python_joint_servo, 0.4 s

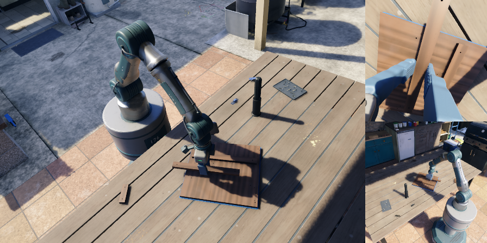R joints 2 30 107 0 43 -35, 555 -21 816, -1 0 -100, -53 85 1, 24. Torso joints 58. Base. Camera 1044 -436 1770, -57 40 -72, 69 71 -15
arm.servo_j([0.041, 0.530, 1.867, 0.000, 0.742, -0.609])
arm.gripper.move(0.024)
torso.move(0.058)
base.move(0.000, 0.000, 0.000)

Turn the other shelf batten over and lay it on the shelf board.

arm.servo_j([0.024, 0.629, 1.687, -0.005, 0.812, -0.589])
arm.gripper.move(0.000)
